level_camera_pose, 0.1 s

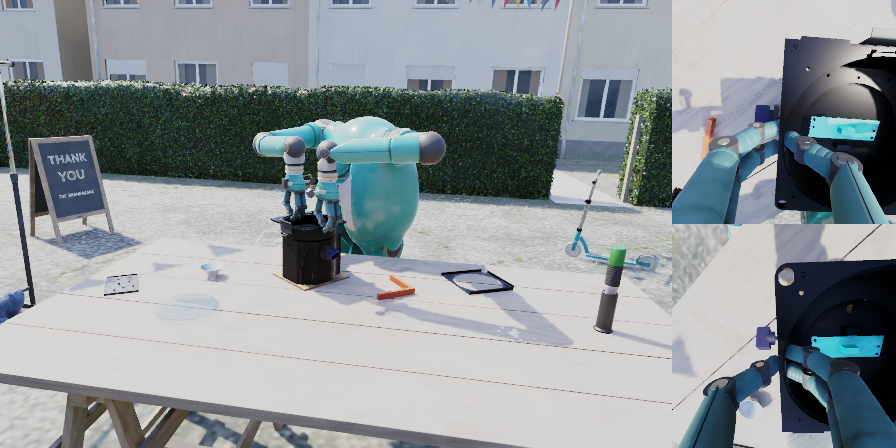R -133 393 1547, -1 100 0, 67 1 -74, 1, tips 0 -10 144, 12 9 145, -12 8 145. L -21 392 1419, -1 100 0, -67 -1 74, 0, tips 0 8 143, 12 -9 146, -12 -9 146. Base. Camera 587, 1 26 97, 100 -3 0
R467598637499600500567501426001t500500500i500500500m500500500 L495598605499600500433499574000t500500500i500500500m500500500 B500500500

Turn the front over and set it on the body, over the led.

R467599637499600500567501426000t500513494i500492496m500494497 L495599605499600500433499574000t500490495i500511495m500510496
